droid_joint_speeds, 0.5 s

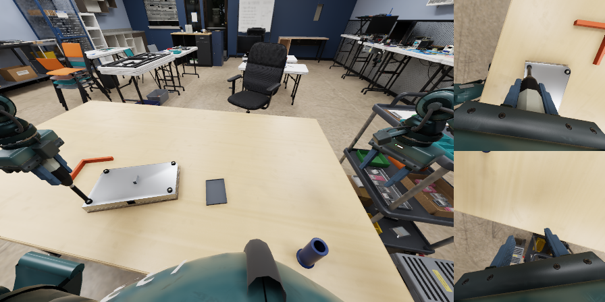R joints 80 63 -70 95 -94 101 -89, 470 -361 182, -1 1 -100, 87 50 0, 60. L joints 95 101 -88 106 -89 97 108, 306 532 180, 0 0 -100, 97 22 0, 33. Torso joints 340. Base. Head 10 41. Camera 112 15 516, 74 13 -66, 17 -98 0

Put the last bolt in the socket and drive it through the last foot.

[0.00, 0.00, 0.00, 0.00, 0.00, 0.00, 0.00, 0.46, -0.01, 0.01, 0.00, 0.01, 0.00, -0.02, 0.00, 1.00, 0.000, 0.000, 0.000, 0.000, 0.00, 0.00]
